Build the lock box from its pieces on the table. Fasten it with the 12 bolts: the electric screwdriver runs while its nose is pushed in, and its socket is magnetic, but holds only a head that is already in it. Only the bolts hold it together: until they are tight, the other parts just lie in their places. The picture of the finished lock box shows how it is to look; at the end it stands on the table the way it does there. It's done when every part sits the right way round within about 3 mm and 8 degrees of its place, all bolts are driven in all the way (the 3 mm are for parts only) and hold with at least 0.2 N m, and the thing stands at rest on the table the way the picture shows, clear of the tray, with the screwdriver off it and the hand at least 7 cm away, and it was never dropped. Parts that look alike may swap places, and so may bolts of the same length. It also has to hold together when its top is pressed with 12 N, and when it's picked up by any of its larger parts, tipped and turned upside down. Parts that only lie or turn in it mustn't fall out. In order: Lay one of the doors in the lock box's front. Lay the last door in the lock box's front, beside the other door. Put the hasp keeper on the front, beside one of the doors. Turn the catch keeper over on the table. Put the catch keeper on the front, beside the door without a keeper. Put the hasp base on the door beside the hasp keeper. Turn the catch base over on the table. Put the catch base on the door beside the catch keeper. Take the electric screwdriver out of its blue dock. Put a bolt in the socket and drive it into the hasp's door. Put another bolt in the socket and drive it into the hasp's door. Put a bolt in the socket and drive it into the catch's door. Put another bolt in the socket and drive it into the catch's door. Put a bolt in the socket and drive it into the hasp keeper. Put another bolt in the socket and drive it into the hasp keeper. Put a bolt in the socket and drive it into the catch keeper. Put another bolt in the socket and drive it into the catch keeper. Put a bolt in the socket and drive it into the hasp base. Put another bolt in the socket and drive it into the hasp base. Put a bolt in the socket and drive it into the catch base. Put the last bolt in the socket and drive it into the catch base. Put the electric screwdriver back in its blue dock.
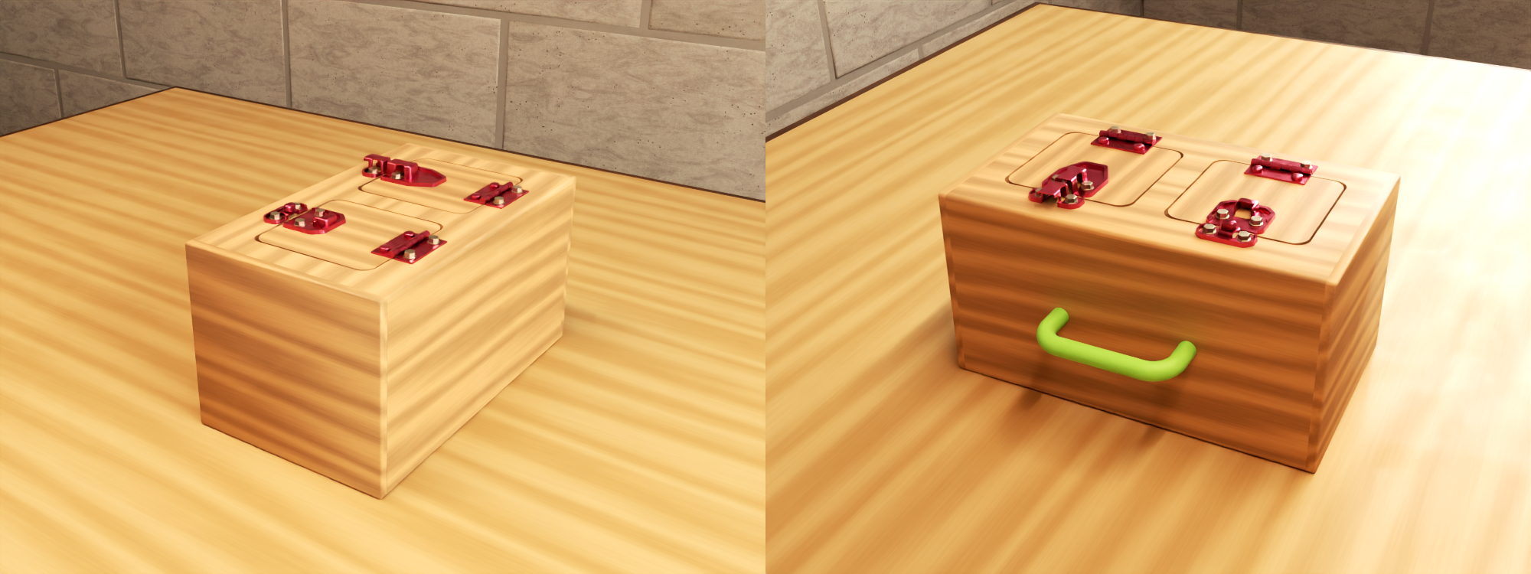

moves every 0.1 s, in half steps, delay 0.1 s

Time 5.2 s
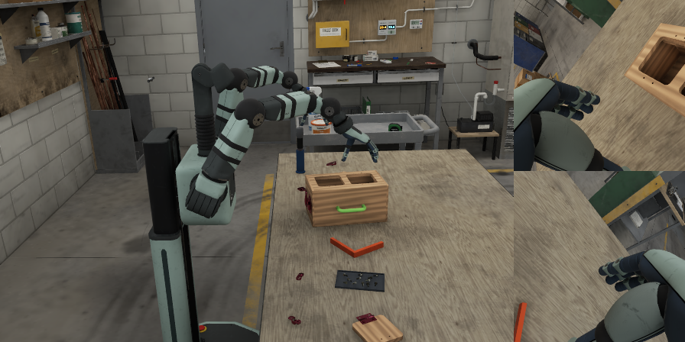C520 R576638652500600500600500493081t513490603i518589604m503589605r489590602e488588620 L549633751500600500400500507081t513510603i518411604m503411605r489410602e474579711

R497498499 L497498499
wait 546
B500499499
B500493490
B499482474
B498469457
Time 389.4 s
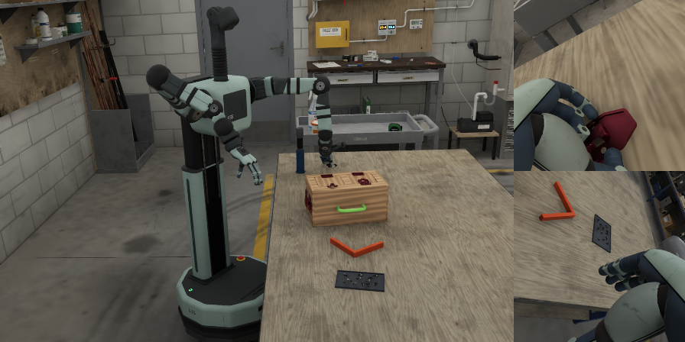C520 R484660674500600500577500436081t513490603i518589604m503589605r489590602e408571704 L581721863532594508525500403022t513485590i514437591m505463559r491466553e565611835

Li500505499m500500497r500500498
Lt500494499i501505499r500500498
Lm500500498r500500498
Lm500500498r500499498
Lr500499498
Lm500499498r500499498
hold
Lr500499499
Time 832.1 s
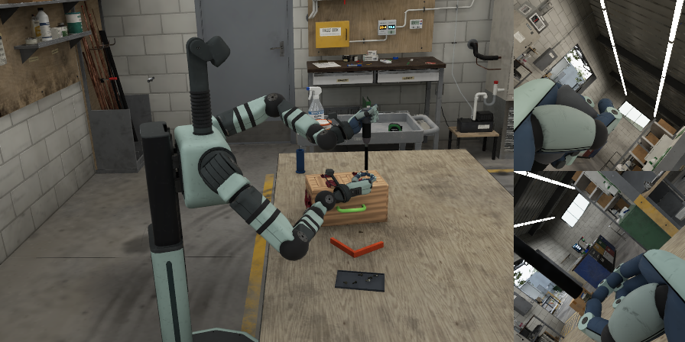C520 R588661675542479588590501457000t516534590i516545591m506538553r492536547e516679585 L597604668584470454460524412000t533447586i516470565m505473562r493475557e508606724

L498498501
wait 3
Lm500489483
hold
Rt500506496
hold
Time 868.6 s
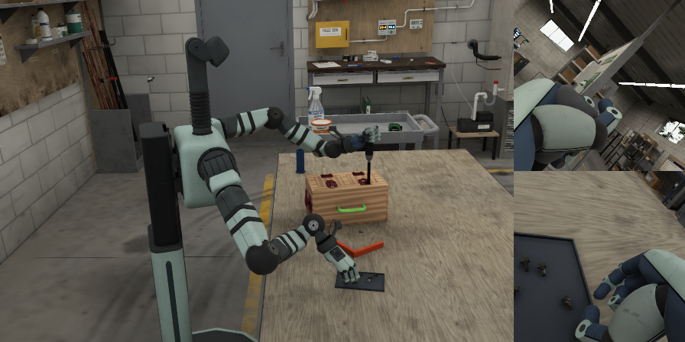C520 R560713590525596515553500415003t515528590i515551592m505536562r492534555e494669551 L600630692535471411413525457000t533447586i516470565m504473562r492475556e507622740

hold
hold
hold
Li500493478
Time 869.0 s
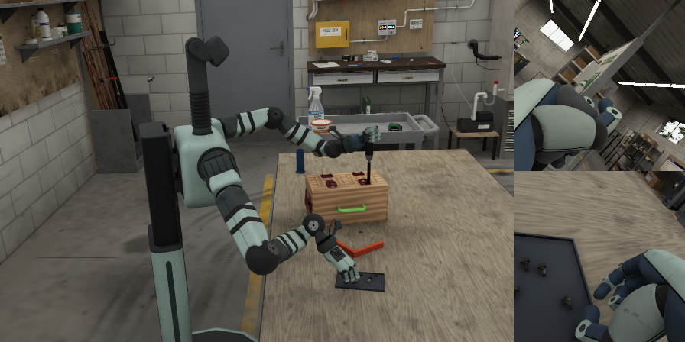C520 R560713590525596515553500415003t515528590i515551592m505536562r492534555e494669551 L600630692535471411413525457000t533447586i517470565m504473562r492475556e507622740

hold
hold
hold
hold
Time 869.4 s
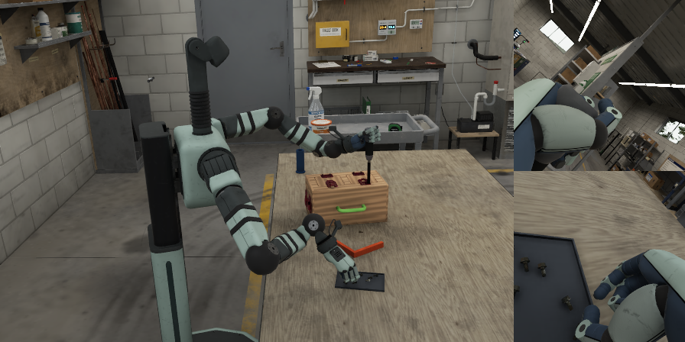C520 R560713590525596515553500415003t515528590i515551592m505536562r492534555e494669551 L600630692535471411413525457000t533447586i517470565m505473562r492475556e507622740

Lm501489484
hold
hold
hold
hold
Li501494477
hold
hold
hold
Lm500489483
Li500493478
hold
hold
hold
hold
hold
Li501494477
hold
hold
hold
Li500493478
hold
hold
hold
hold
hold
Li501494477
hold
hold
Li500493478
hold
hold
hold
hold
hold
Li501494477
hold
hold
hold
Li500493478
hold
hold
hold
hold
hold
Li501494477
hold
hold
Li500493478
hold
hold
hold
hold
hold
Li501494477
hold
hold
hold
Li500493478
hold
hold
hold
hold
hold
Li501494477
hold
hold
Li500493478r502488485
hold
hold
hold
hold
hold
Li501494477r501488485
hold
hold
Li500493478
hold
hold
hold
hold
hold
Li501494477r500488484
hold
hold
Li500493478
Lr501488485
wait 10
Lm501489483
hold
R499500503 Li501493478
R502504506500506500500 L497508503
R507508508500510500500 L497504503
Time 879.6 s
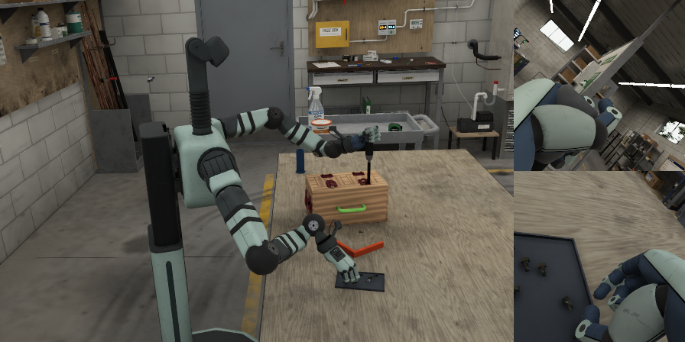C520 R560714590525596515551500414003t515528590i515551592m505536562r492534555e494669552 L599629692535471411413525457000t533447586i517470565m505473562r492475556e507622740

R510514511498512501500 L497502503
R510518509498514501500 L497498503
R509520508500512500500 L497494503
R504518507502508499500 L495488504
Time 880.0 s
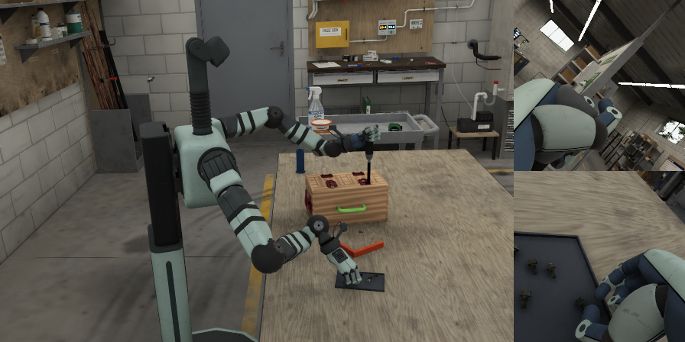C520 R563718592526596512543499410003t515528590i515551592m505536562r492534555e498671554 L600629692535471411413524457000t533447586i517470565m505473562r492475556e507621740

R499514504 L495478504
R498508501 L495466504
L494464500r501488486
R496502499 L494472500m500489483
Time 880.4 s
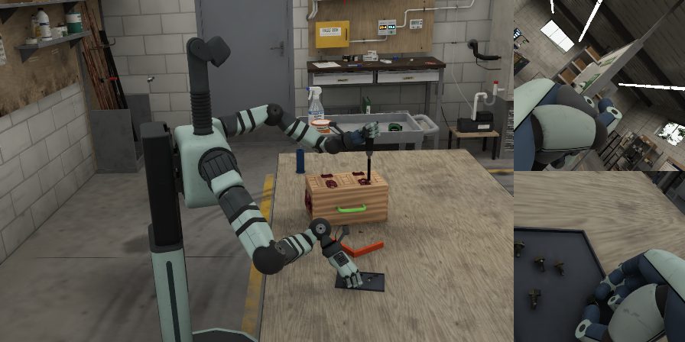C520 R563720592526596512542500409003t515528590i515551592m505536562r492534555e498672555 L600624693535470412413524457000t533447586i517470565m505473562r492475556e506619741

L497480499
L498486501
L497492499
hold
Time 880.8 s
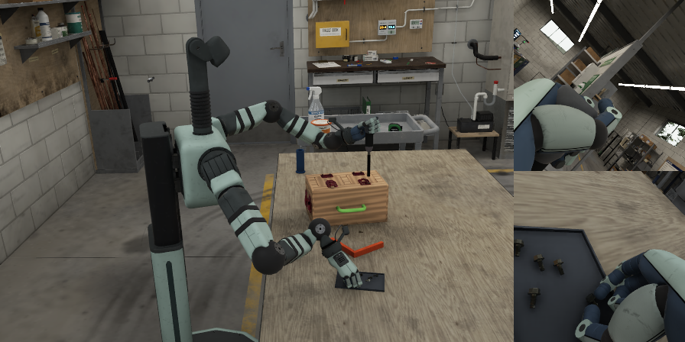C520 R563720592526596512542500409003t515528590i515550591m505536562r492534555e498672556 L599621693535470411413524457000t533447586i517470565m505473562r492475556e505616741

Rt500500501
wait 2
Rt500502501i500499501
Rt500502499i500498499
Rt500505498i501495498m500500498r500500498
Rt500507496i501493496m500500497
Rr500500497 Li500493478
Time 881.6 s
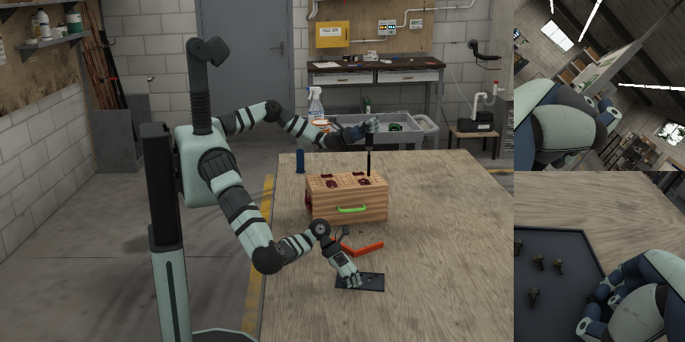C520 R563720592526596512542500409000t515532589i516547590m506537561r492534554e497672556 L599621692535470411413524457000t533447586i517470565m505473562r492475556e505616741

Rt500504499i500496499m500500497
Ri501496499m500500497r500500498
Rr500500498 L496496501
Rt501505498i501495497m500500497r500500498
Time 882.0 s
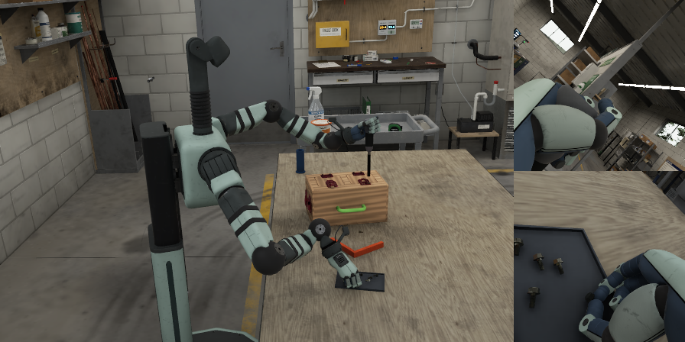C520 R563720592526596512542500409000t515534588i516546590m506537558r492534552e497672556 L599621692535470411413524457000t533447586i516470565m505473562r492475556e505616741

Rt501504499i501495498r500500498
Rm500500497r500500498
Rt501505498r500501498
Rt500506498i500494497r500501498
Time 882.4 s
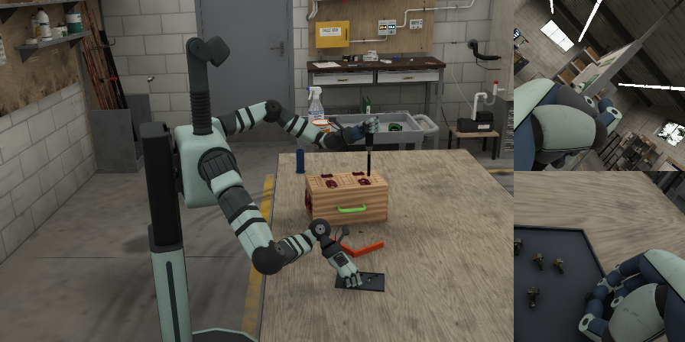C520 R563720592526596512542500409000t515534589i517545591m506537555r492534550e497672556 L599621693535470411413524457000t533447586i516470565m505473562r492475556e505616741

Rm500501499
Rm500501499r500501499
Rt501506497
hold
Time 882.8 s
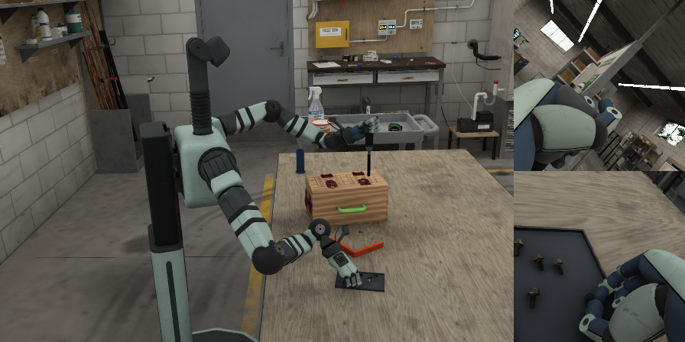C520 R563720592526596512542500409000t515534589i516546591m506537553r492535548e497672556 L599621693535470411413524457000t533447586i516470565m505473562r492475556e505616741

R497500503r500501499
R497496503t501505498
R496492501 Lr502488486
R496488501 Li501493478
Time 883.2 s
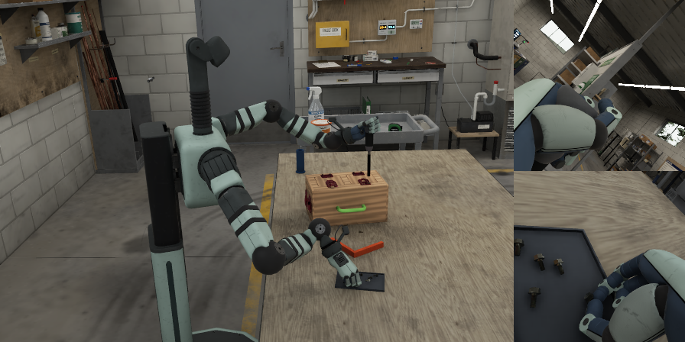C520 R563720592526596512542500409000t515534589i516546591m506538553r492536547e498672556 L599621693535470411413524457000t533447586i516470565m505473562r492475556e505616741

R496484501t501506497i502493496
R498484501 Lr501488485
R498486501i501493496
R498490501
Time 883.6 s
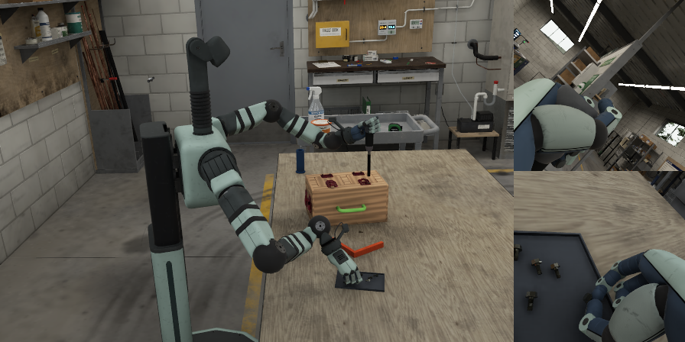C520 R563717592526596512542500409000t515534590i518545591m506538553r492536547e498670554 L599621692535470411413524457000t533447586i517470565m505473562r493475556e505615741

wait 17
Lr500488485
hold
hold
hold
hold
hold
hold
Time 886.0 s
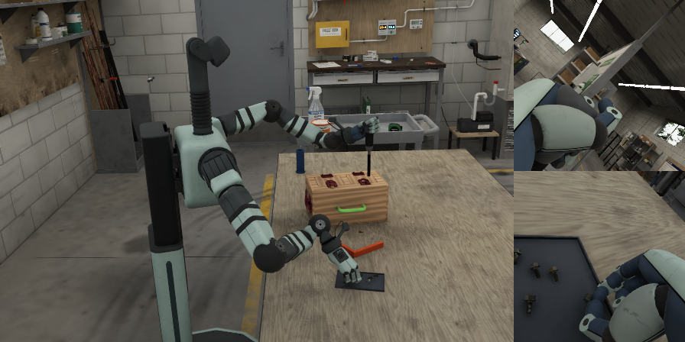C520 R563717592526596512542500409000t515534590i516545591m506538553r492536547e498670554 L599621693535470411413524457000t533447586i516470565m505473562r492475556e505616741

hold
Lr501488485
hold
hold
hold
Li500493478
hold
hold
Lm501489484
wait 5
Rt502506497
hold
hold
hold
hold
